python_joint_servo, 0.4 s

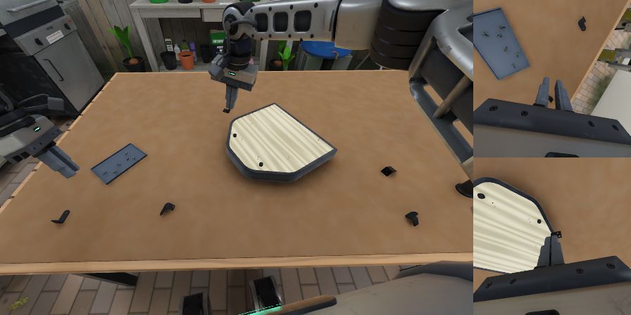R joints 101 16 -111 60 -70 72 -111, 585 -90 169, 9 11 -99, 48 87 15, 1. L joints 91 57 -102 76 -66 89 -64, 452 330 125, -25 -29 -92, -95 -12 30, 13. Torso joints 376. Base. Head -11 50. Camera 116 -15 485, 63 -13 -77, -19 -98 0
right.servo_j([1.766, 0.273, -1.945, 1.049, -1.219, 1.250, -1.931])
right.gripper.move(0.001)
left.servo_j([1.586, 0.994, -1.772, 1.323, -1.155, 1.550, -1.122])
left.gripper.move(0.013)
torso.move(0.376)
base.move(0.000, 0.000, 0.000)
head.move(-0.196, 0.873)

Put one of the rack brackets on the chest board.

right.servo_j([1.718, 0.269, -2.005, 0.821, -1.189, 1.353, -1.612])
right.gripper.move(0.000)
left.servo_j([1.594, 1.234, -1.809, 1.656, -1.455, 1.398, -1.250])
head.move(-0.199, 0.871)
